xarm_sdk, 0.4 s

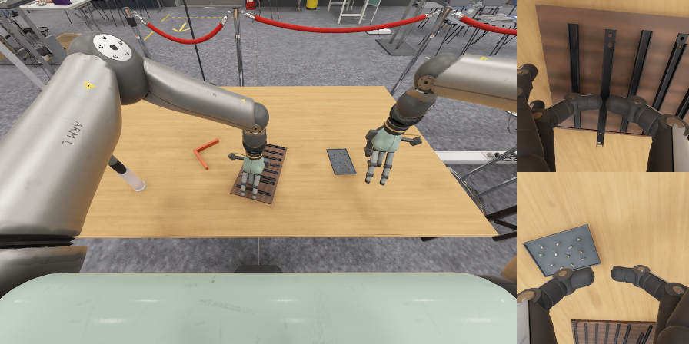R 530 -405 133, 0 0 -100, -99 17 0, 16, tips 0 -18 129, 23 103 129, 0 16 130, -23 102 129. L 508 12 35, -5 1 -100, 95 -29 -5, 3, tips 0 13 129, 23 -78 145, 0 -8 131, -23 -78 145. Base. Head 0 55. Camera 128 -2 633, 57 0 -82, 0 -100 0
right.set_servo_cartesian([529.8, -405.1, 132.6, 179.9, 0.3, -99.9])
right.set_gripper_position(109)
right.move_thumb(0.0, -17.9, 128.6)
right.move_index(23.0, 102.5, 128.8)
right.move_middle(0.0, 15.9, 130.5)
right.move_ring(-23.0, 102.4, 129.0)
left.set_servo_cartesian([507.6, 12.5, 34.6, -176.9, 0.1, 73.0])
left.set_gripper_position(22)
left.move_thumb(0.0, 12.6, 129.4)
left.move_index(23.0, -77.7, 144.8)
left.move_middle(0.0, -8.4, 130.9)
left.move_ring(-23.0, -77.8, 145.0)
base.move(0.0, 0.0, 0.0)
head.move(-0.1, 54.9)

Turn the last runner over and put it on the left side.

right.set_servo_cartesian([529.9, -405.0, 132.5, 179.9, 0.3, -99.9])
right.set_gripper_position(111)
right.move_thumb(0.0, -18.2, 129.1)
right.move_index(23.0, 102.7, 128.6)
right.move_middle(0.0, 16.3, 131.0)
right.move_ring(-23.0, 102.3, 129.2)
left.set_servo_cartesian([507.8, 12.5, 34.6, -176.9, 0.1, 73.0])
left.set_gripper_position(0)
left.move_thumb(0.0, 7.7, 125.8)
left.move_index(23.0, -78.7, 144.6)
left.move_middle(0.0, -1.4, 126.5)
left.move_ring(-23.0, -78.8, 145.1)
